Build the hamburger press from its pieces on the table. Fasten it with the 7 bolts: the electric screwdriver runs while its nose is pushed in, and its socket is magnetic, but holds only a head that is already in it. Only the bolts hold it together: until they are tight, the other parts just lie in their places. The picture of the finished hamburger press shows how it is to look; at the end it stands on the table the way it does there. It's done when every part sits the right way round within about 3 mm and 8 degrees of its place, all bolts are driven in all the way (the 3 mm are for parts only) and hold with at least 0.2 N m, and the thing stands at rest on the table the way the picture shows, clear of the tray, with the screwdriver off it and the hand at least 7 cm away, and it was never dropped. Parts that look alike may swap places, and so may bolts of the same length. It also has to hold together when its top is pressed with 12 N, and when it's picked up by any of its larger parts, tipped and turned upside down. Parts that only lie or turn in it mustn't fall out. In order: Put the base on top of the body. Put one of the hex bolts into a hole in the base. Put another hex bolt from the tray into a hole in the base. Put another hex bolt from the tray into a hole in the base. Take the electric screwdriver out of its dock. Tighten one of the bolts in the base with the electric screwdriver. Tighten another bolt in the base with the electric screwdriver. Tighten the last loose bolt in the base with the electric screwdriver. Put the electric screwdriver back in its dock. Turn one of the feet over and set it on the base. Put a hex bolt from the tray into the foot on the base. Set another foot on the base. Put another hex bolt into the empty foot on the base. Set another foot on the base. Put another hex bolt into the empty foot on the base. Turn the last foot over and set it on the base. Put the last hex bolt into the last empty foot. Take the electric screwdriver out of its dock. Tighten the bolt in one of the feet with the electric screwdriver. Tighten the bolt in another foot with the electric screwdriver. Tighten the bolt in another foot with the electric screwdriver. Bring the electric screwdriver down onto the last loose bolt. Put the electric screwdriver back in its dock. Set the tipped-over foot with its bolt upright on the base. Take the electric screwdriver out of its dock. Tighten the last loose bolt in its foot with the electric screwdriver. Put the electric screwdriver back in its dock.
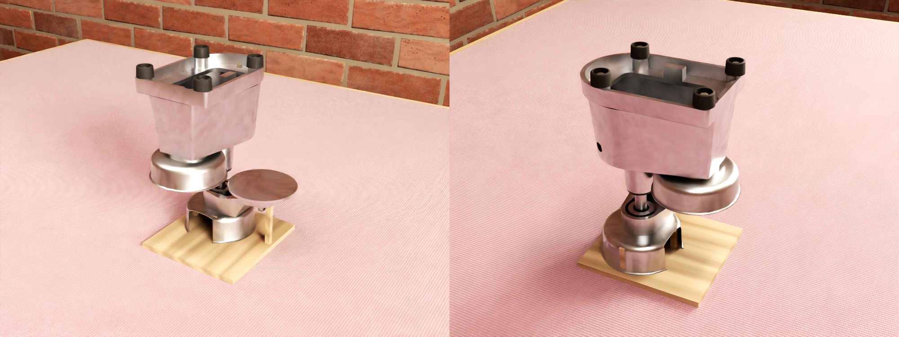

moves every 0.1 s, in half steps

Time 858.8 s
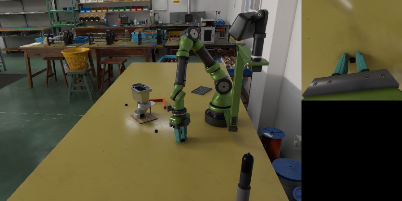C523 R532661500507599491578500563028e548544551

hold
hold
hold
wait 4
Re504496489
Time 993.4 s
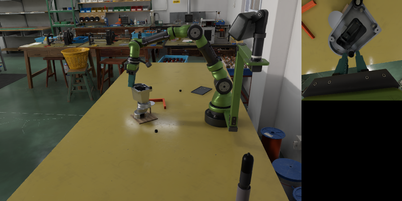C523 R470612569483598502483500401026e555539554

R498486501
R500482503
R502480506500502500500
R505482519499506498500
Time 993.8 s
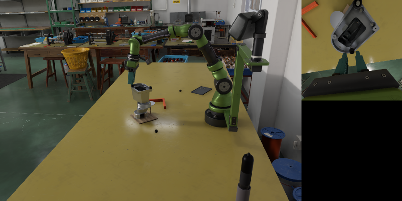C523 R470607570483598503482499402026e556539554

R508488532499508498510
R515500547499512498500
R519510562496516498500
R523516576495520497500
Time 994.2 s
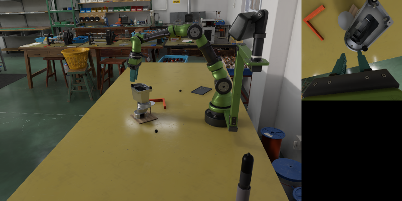C523 R474608582485599502472497404036e556539557

R531522586495524497500
R535526590495526497500
R537528591495526497500
R541526593495526497500
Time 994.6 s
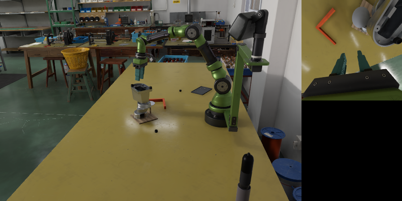C523 R480613599487599501456495411036e555541563

R543526591495526497500
R548526588495528497500
R555528584493528495500
R557530580493528495500
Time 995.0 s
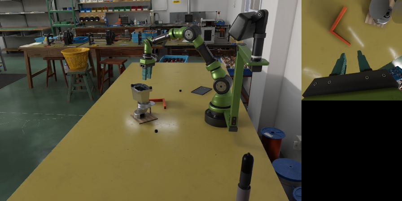C523 R493620621491600498435492424036e555543571

R557530577495528497500
R560530575495528497500
R565530571493528495500
R568530568493528495500
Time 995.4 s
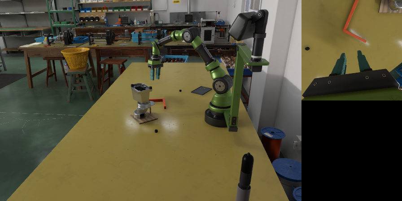C523 R507626637493600494420491440036e555547579

R573532567495528497500
R576534562495530497500
R577534556493530495500
R578532552493528495500
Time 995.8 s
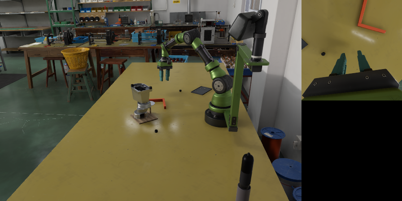C523 R524634651495599491409491460036e557551588

R581530550495528497500
R585530547495528497500
R589530544495528494500
R591528537493528495500
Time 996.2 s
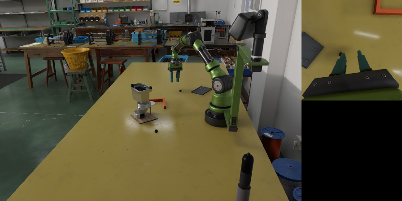C523 R543640661496599487402493481036e561555596

R590528532495528497500
R592528531495528497500
R592528528495526497500
R593526525495526497500e520524531
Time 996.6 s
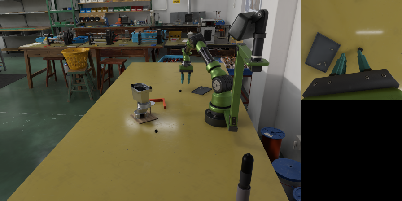C523 R564647668495599484400495503036e567559604

R593524520495526497500e510530528
R589524515496524495500e504534527
R583524513496520495500e501538527
R570518510495518497500e502536524
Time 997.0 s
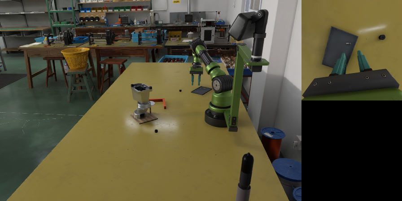C523 R583652671495598481402499520036e569567610

R556514506497514497500e504530520
R539510504499508498500
R524506501499506498500e501514507
R513504500
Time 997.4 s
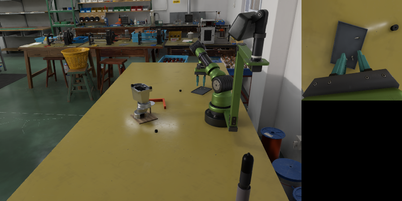C523 R590654672494598480404500526036e570572614

hold
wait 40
R500500500500500500475
R500502500
R499504498500498500500
